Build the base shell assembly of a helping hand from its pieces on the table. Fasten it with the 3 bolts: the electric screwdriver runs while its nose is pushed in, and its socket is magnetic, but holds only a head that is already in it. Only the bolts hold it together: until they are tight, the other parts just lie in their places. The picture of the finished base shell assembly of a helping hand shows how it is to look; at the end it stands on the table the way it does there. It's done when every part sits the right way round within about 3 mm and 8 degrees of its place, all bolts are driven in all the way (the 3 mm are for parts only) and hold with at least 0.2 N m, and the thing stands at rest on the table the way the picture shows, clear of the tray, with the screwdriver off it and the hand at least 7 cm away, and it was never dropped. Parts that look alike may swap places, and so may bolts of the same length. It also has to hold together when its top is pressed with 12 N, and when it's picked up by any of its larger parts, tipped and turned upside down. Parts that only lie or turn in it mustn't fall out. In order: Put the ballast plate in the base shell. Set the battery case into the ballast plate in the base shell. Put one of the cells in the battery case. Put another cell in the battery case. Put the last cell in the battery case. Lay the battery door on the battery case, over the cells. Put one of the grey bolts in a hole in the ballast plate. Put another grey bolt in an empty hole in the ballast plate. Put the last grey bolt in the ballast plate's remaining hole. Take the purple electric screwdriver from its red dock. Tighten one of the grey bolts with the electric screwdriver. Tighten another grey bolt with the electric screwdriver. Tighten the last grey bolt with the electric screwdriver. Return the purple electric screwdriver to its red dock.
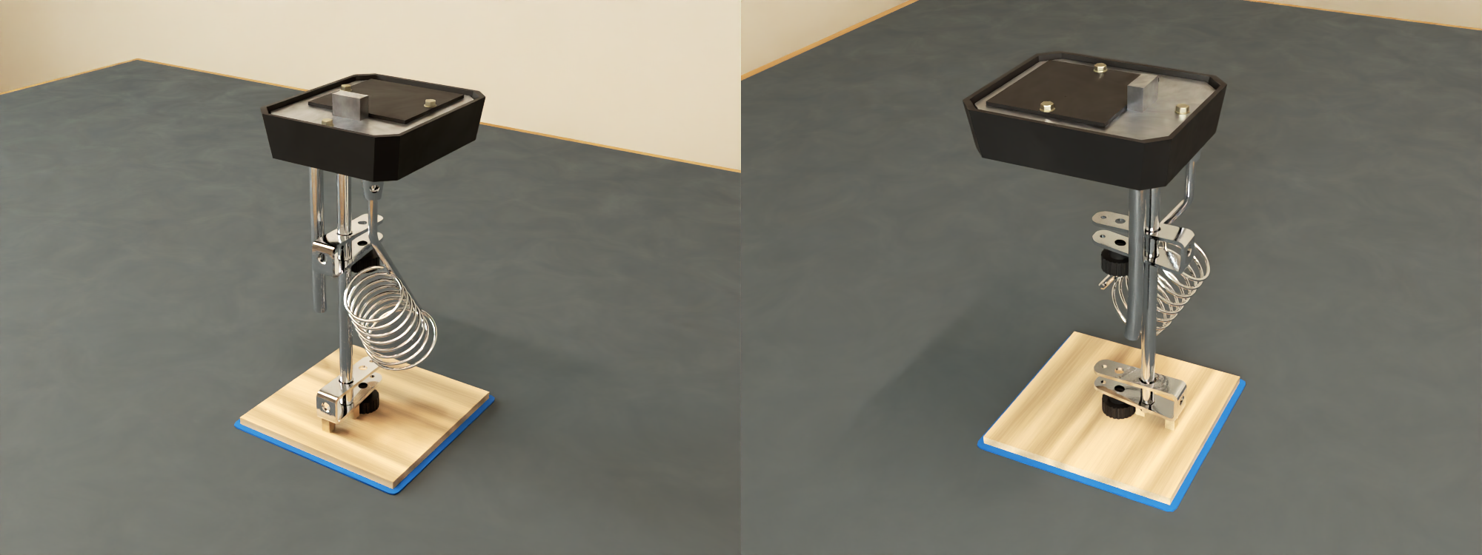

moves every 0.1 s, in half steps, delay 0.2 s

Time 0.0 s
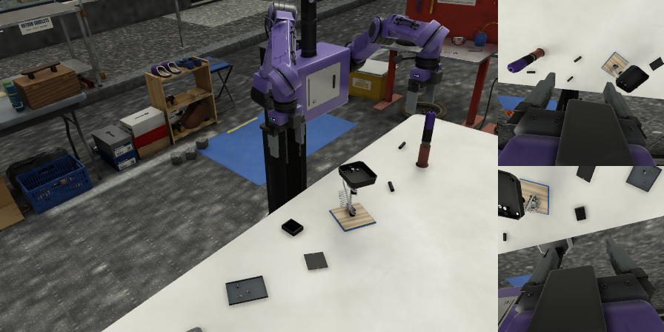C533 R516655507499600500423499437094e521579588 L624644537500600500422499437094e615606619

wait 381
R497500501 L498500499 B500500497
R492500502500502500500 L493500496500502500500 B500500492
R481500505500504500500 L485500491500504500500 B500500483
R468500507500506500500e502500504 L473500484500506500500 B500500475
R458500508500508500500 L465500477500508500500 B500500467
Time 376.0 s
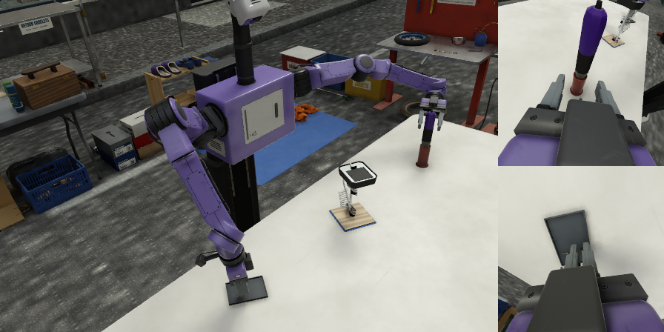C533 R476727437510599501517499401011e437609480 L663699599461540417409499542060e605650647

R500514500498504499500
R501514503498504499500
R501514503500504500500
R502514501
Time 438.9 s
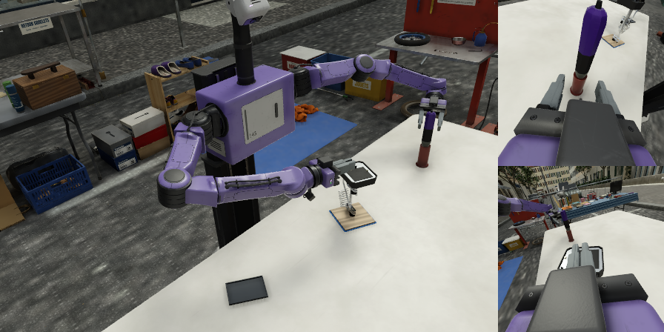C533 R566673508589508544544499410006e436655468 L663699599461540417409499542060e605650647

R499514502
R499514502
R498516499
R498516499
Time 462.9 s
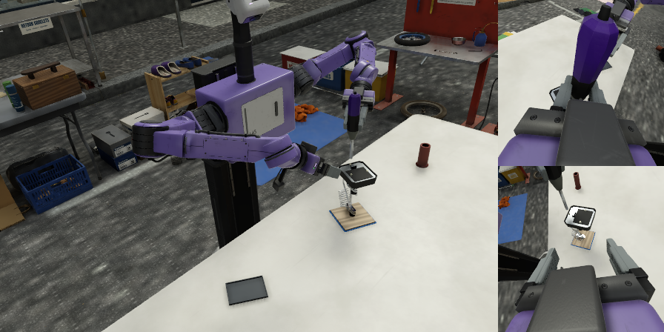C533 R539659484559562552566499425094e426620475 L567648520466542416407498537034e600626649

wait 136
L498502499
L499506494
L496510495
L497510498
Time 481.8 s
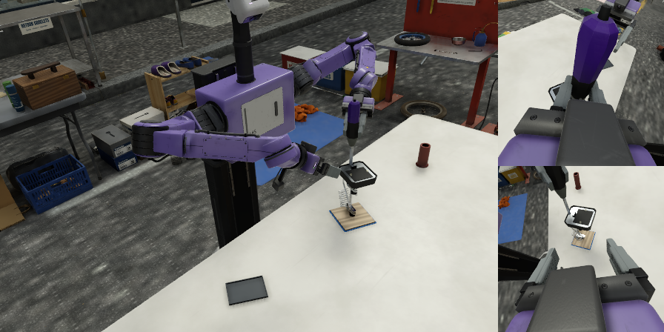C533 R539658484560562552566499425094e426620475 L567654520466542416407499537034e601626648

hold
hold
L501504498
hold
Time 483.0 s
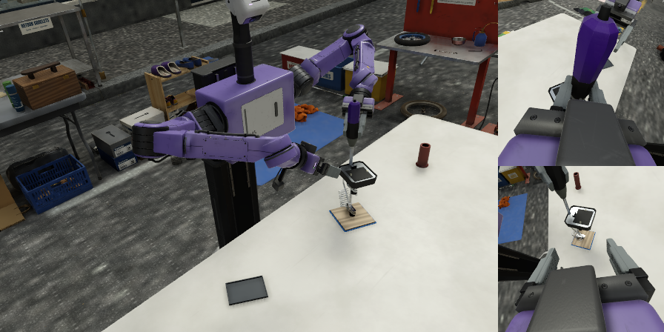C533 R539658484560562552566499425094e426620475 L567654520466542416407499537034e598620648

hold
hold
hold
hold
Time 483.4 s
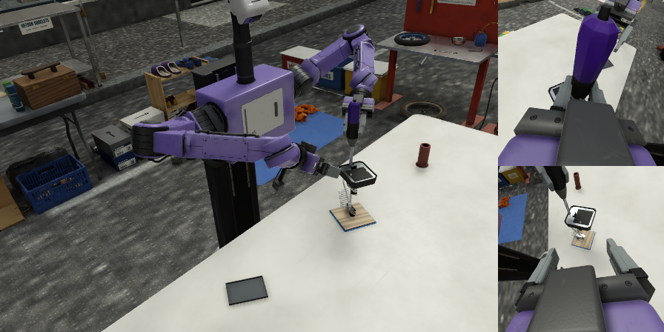C533 R539658484560562552566499425094e426620475 L567654520466542416407499537034e598620648

hold
L500504500
hold
hold
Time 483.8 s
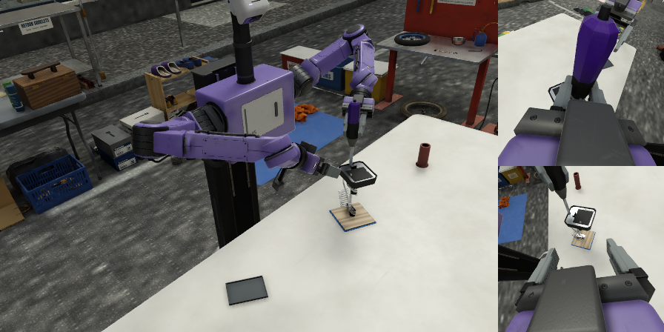C533 R539658484560562552566499425094e426620475 L567654520466542416407499537034e598620648

hold
hold
hold
hold
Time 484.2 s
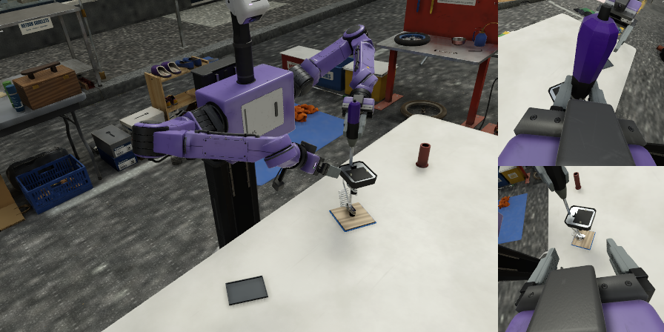C533 R539658484560562552566499425094e426620475 L567654520466542416407499537034e598620648

L500504500
hold
hold
hold
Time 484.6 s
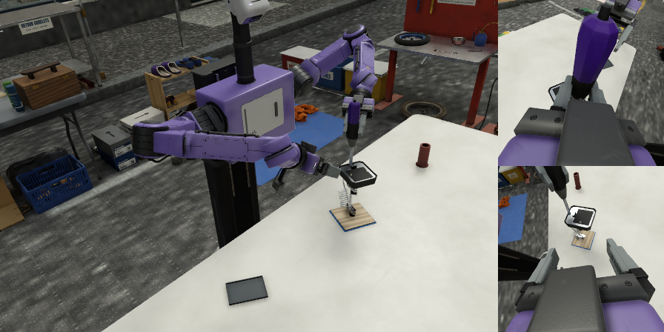C533 R539658484560562552566499425094e426620475 L567654520466542416407499537034e598620648

hold
hold
hold
hold
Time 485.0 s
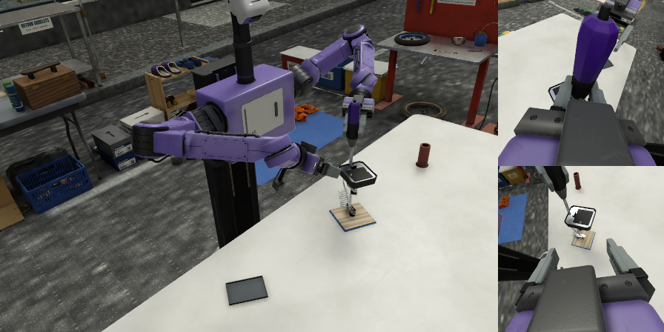C533 R539658484560562552566499425094e426620475 L567655520466542416407499537034e598620648

hold
hold
hold
hold
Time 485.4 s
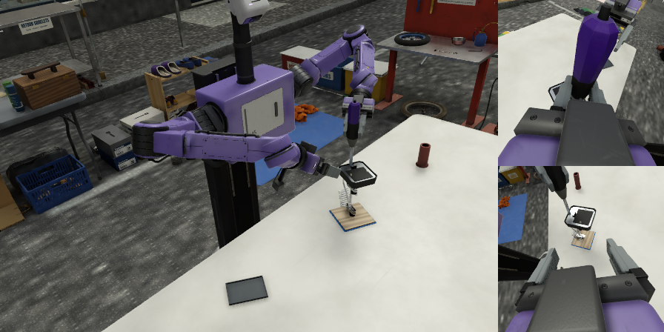C533 R539658484560562552566499425094e426620475 L567655520466542416407499537034e598620648

hold
hold
hold
L500504500
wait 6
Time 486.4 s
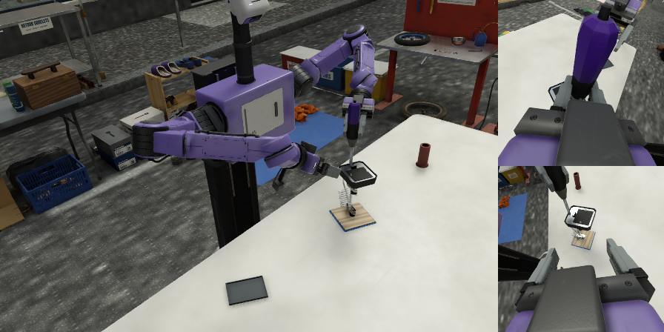C533 R539658484560562552566499425094e426620475 L567655520466541416407499537034e598620648

hold
hold
hold
hold
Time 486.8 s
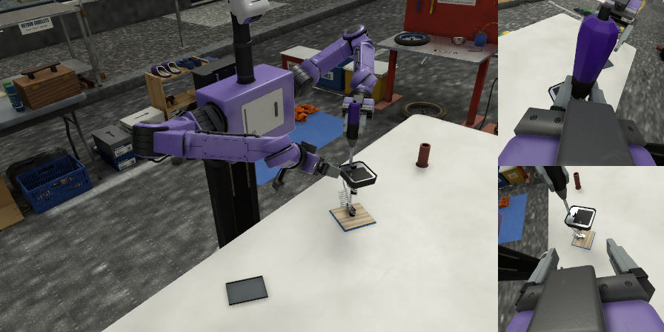C533 R539658484560562552566499425094e426620475 L567655520466542416407499537034e598620648

hold
hold
Le495486497
hold
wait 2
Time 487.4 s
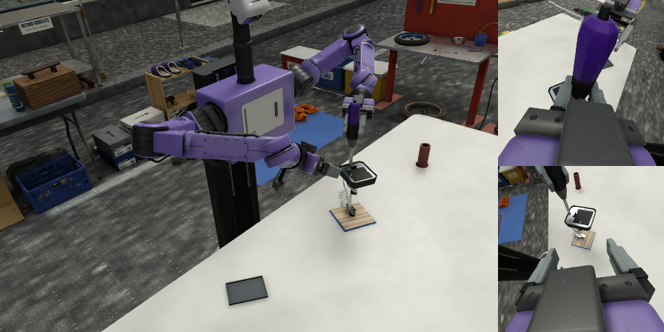C533 R539658484560562552566499425094e426620475 L567655520466541416407499537034e598620648

L500504500
hold
L500504500
hold
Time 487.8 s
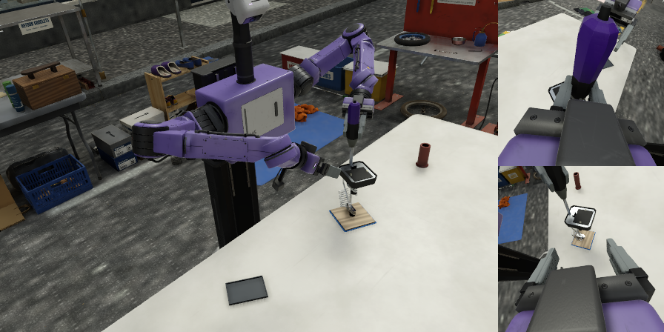C533 R539658484560562552566499425094e426620475 L567655520466542416407499537034e598618648

hold
hold
hold
hold
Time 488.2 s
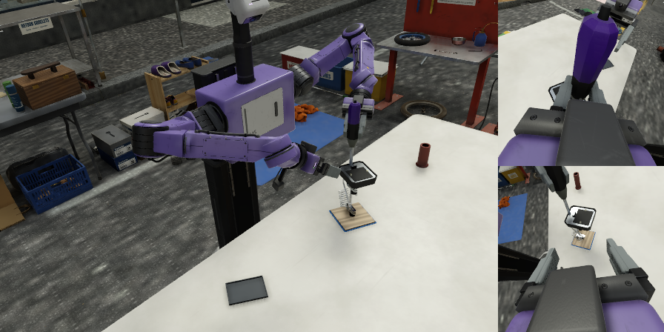C533 R539658484560562552566499425094e426620475 L567655520467541415407498536034e598618648

hold
hold
hold
hold
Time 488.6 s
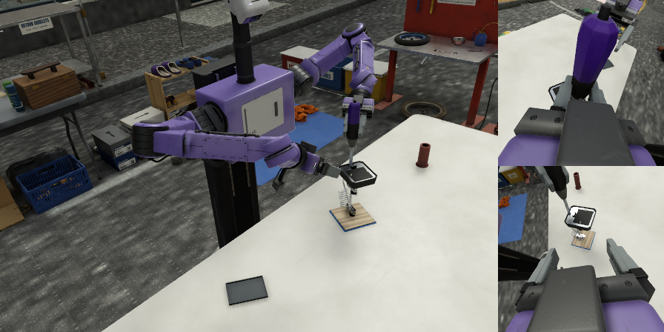C533 R539658484560562552566499425094e426620475 L567655520466541415407499537034e597618648

L498504499500500500500
L498504499
hold
hold
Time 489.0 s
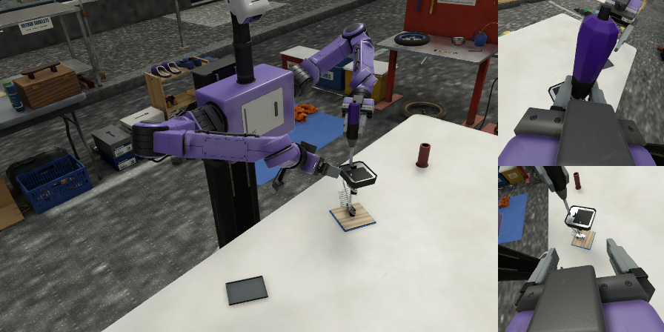C533 R539658484560562552566499425094e426620475 L567655520466542415407499536034e598618648

hold
hold
hold
hold
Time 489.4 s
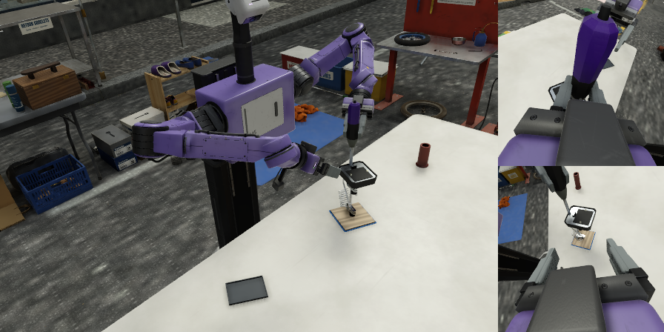C533 R539658484559562552566499425094e426620475 L567655520466542415407499536034e597618648

hold
hold
hold
hold
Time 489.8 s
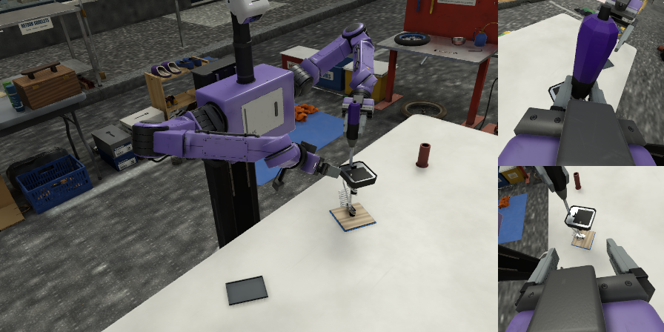C533 R539658484560562552566499425094e426620475 L567655520466542415407499536034e597618648

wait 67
R500500500500500500487
R506504509 L498498499
R517510521499500502470 L497492498
R532520539498500503500 L496484499
R545530555495500504472 L497478501
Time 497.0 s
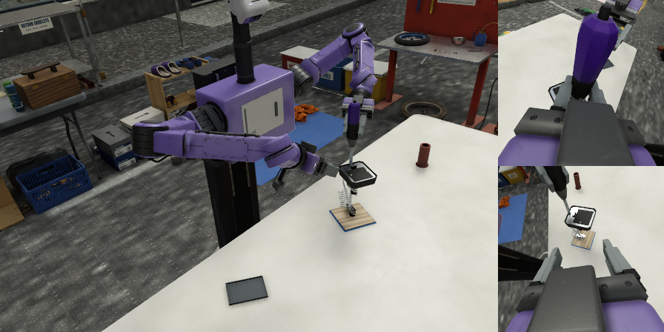C533 R539658485560562552566499425081e426620475 L567655520466542415407499536034e597618648

R558540571494500505500 L501464498
R566548581493500507477 L507452497
R571554587493500507500 L522458481496500499500
R574556587493500507495 L543470462496500499500
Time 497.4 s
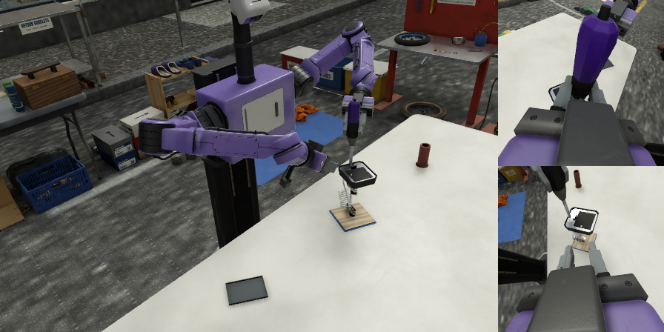C533 R545662491558564551566499425031e431618475 L567652519466542416407498536034e597617648

R570556582493500507500 L556486446494500501500
R565552576494500505500 L558496443494500501500
R555548564494500505500 L545506456
R546542553 L529516471
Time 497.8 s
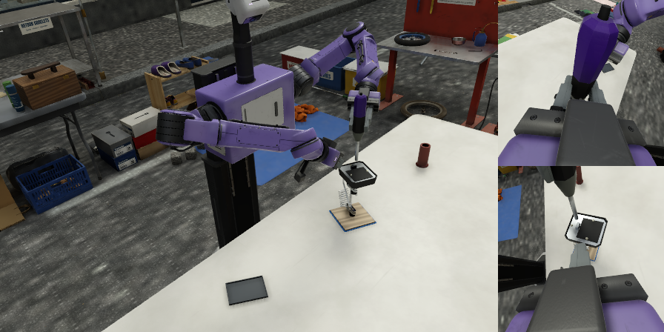C533 R556671504555568548567499425000e445613476 L572647515466541415407499537034e598617644

R535536541 L515516486
R526532530
R515526517 L501504498
R508516510
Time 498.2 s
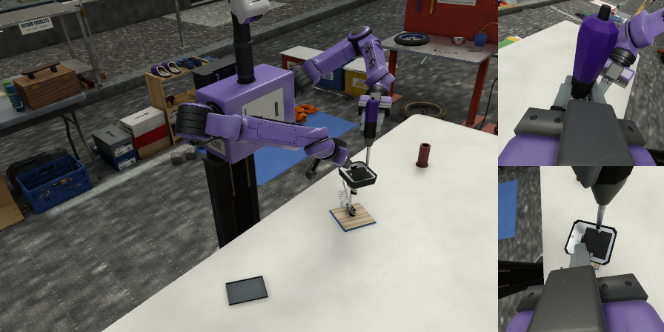C533 R564678513553571547567499425000e456612478 L578649509466539415407499537034e601619639

R502506504
hold
hold
hold
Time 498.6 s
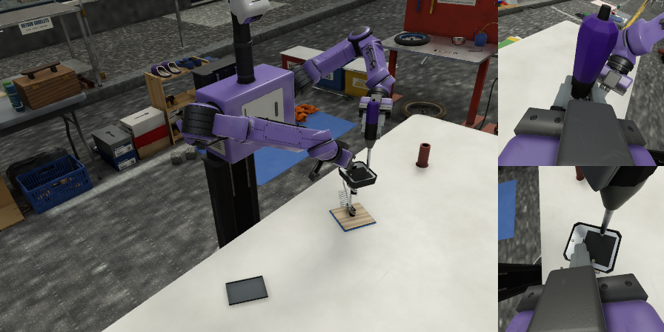C533 R566681515553571547567499425000e459612478 L578650509466539414407499537034e601619639

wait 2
R500502500
R502504501
R501506503
R501506503499500502500
R499506502
R499506502
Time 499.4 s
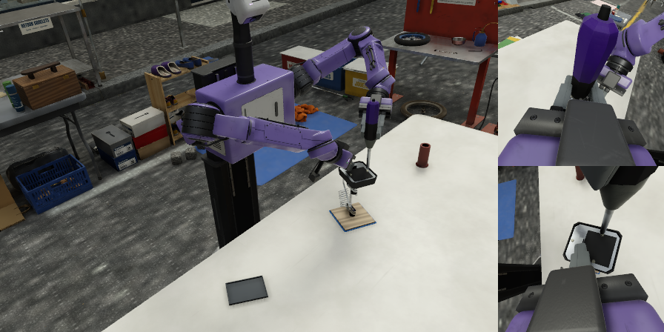C533 R566681515553571547567499425000e460613478 L578650509466539414407500537034e601619639

R499506502
R500506500
hold
R498504499
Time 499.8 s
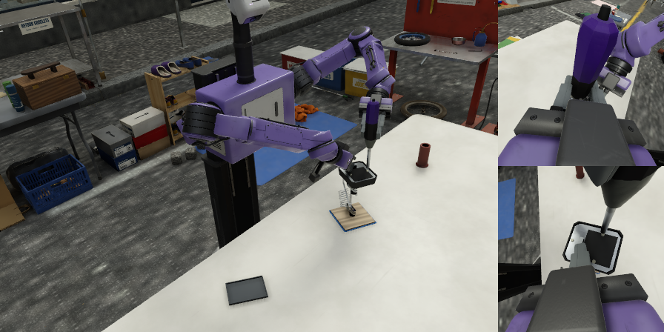C533 R566682516553571546567499425000e460613478 L578650509466539414407500537034e601619639

hold
R498506499
R500506500
R500508500
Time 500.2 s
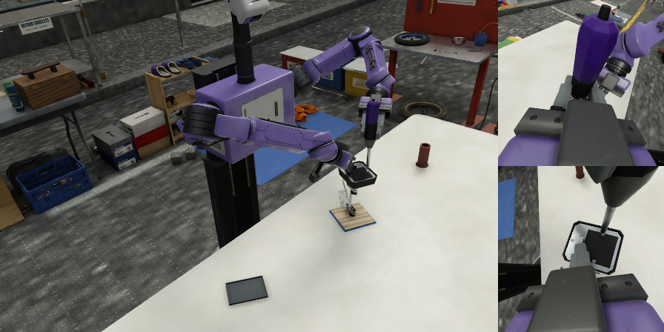C533 R566683516553571546567499425000e460613478 L578650509466539414407500537034e601619639

hold
hold
hold
hold
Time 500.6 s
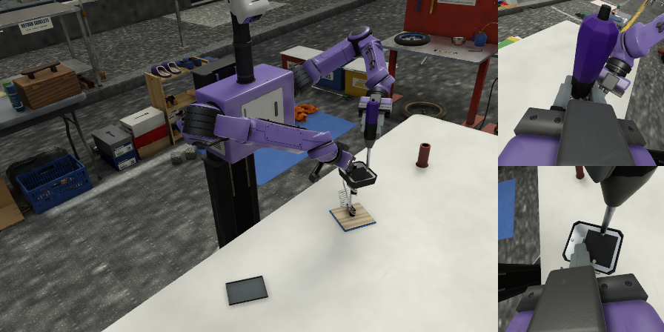C533 R566683516553571546567499425000e460613478 L578650509466539414407500537034e601619639

hold
hold
hold
hold
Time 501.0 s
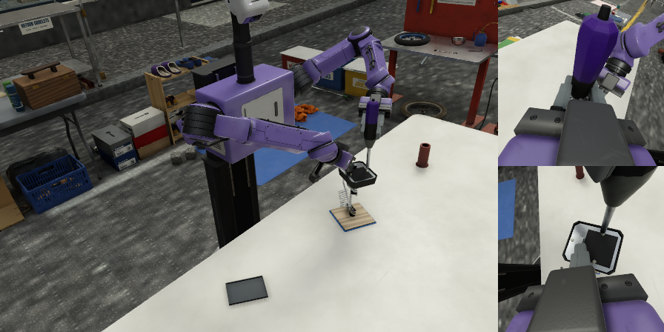C533 R566683516553571546567499425000e460613478 L578650509466539414407500537034e601619639

hold
hold
hold
hold
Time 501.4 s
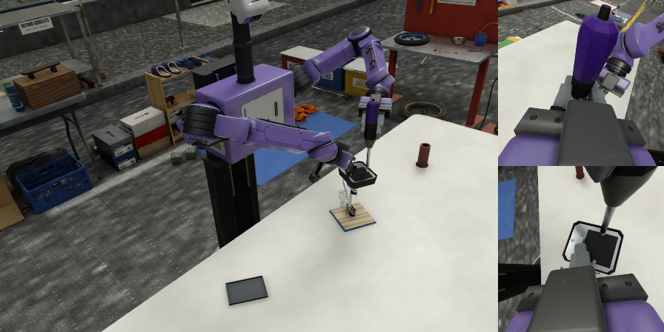C533 R566683516553571546567499425000e460613478 L578650509466539414407500537034e601619639

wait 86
R499506502
R501506503
hold
R502506504
hold
hold
hold
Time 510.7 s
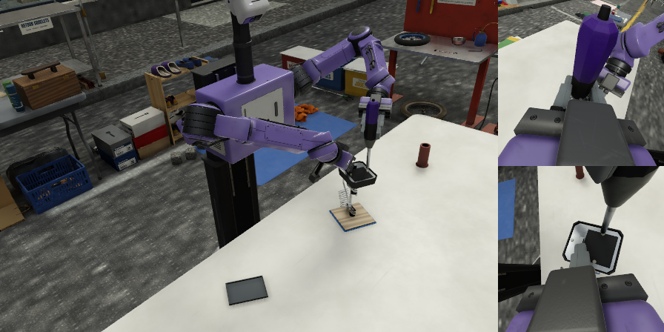C533 R566683516553571546566499425000e461613478 L578650509466539414407500537034e601619639

R501506503500500500500
L502498501
hold
hold
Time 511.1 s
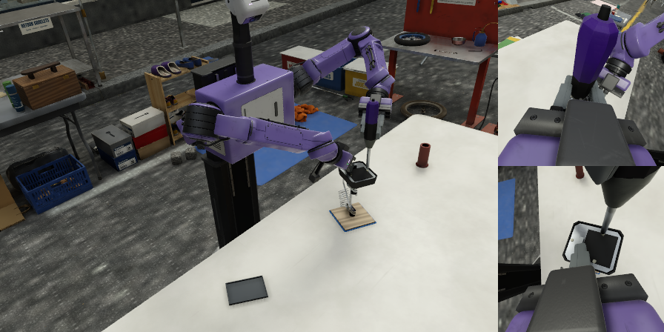C533 R566683516553571546566499425000e461613478 L578650509466539414407500537034e601619639

hold
hold
hold
hold
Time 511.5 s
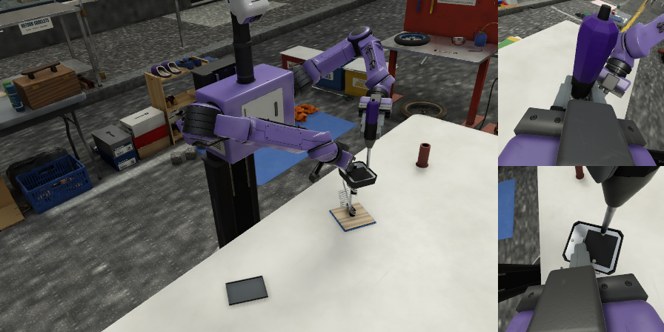C533 R566683516554571546566498425000e460613478 L578650509466539414407500537034e601619639

hold
hold
hold
hold
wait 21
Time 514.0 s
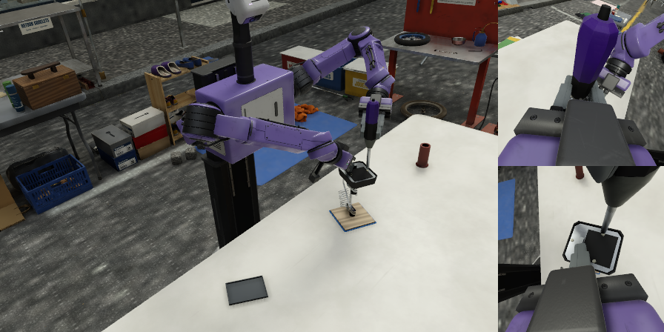C533 R566683516554571546566498425000e460613478 L578650509466539414407500537034e601619639

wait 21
R502506501
hold
hold
hold
hold
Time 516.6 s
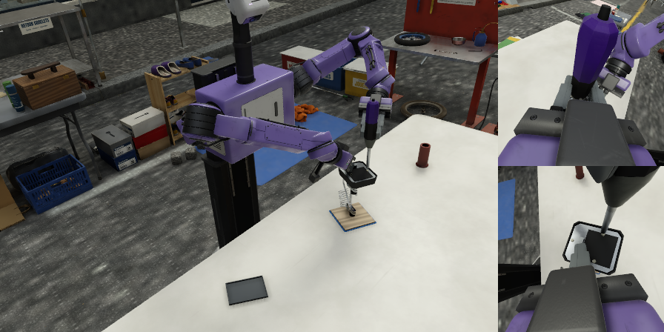C533 R566683516553571546566499425000e461613478 L578650509466539414407500537034e601619639

hold
hold
hold
hold
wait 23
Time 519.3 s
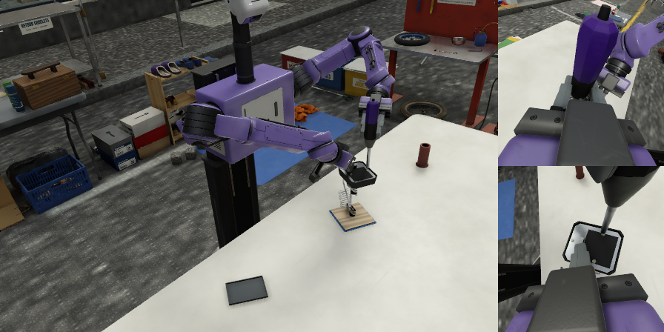C533 R566683516553571546566499425000e461613478 L578650509466539414407500537034e601619639

hold
hold
hold
hold
hold
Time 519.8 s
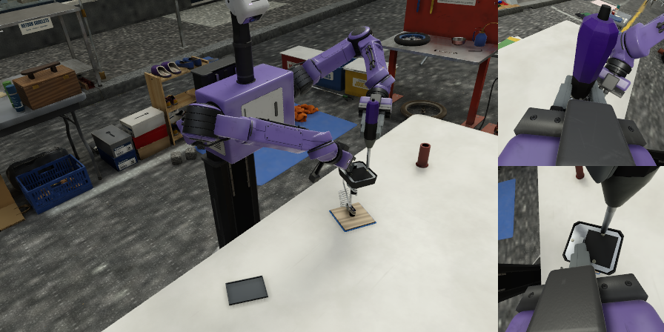C533 R566683516553571546566499425000e461613478 L578650509466539414407500537034e601619639

hold
hold
hold
hold
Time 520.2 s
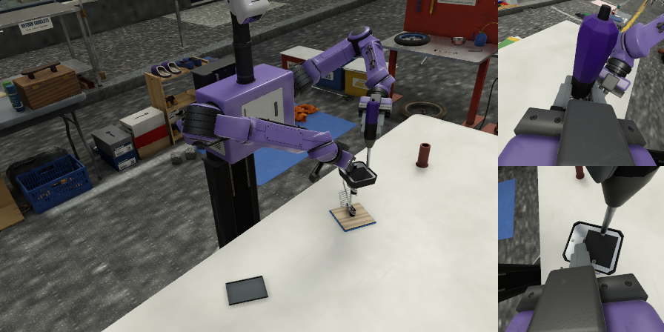C533 R566683516553571546566499425000e461613478 L578650509466539414407500537034e601619639

hold
hold
hold
hold
